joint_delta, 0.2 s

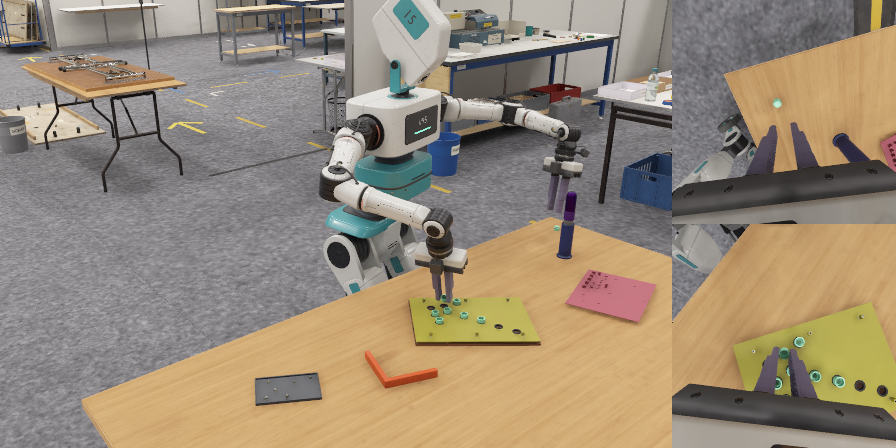R joints 70 66 -81 77 -77 80 -93, 465 -402 46, -6 31 -95, 98 18 0, 18. L joints 76 55 -79 86 -88 84 -82, 506 298 91, -1 -19 -98, 93 -37 7, 26. Torso joints 329. Base. Camera 1215 -1841 925, -57 73 -38, 79 61 -2

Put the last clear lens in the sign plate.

R499501500501500499501482 L513484472492434523496500 B500500500
